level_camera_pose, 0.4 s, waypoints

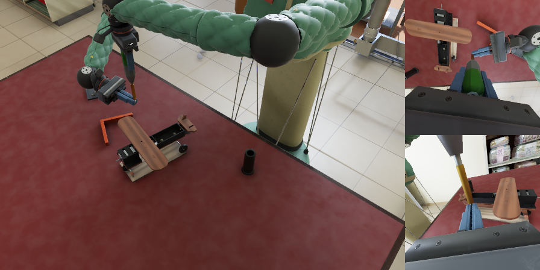R -257 900 981, 87 15 -48, -48 0 -88, 2. L -247 728 979, 0 100 -1, -52 1 86, 33. Camera 1057, 0 74 67, 100 0 0
R436725495587515452452500412002 L438682495500600499448501586033

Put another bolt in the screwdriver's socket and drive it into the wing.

R436725495587514452452500412000 L438682495501600500456501590020
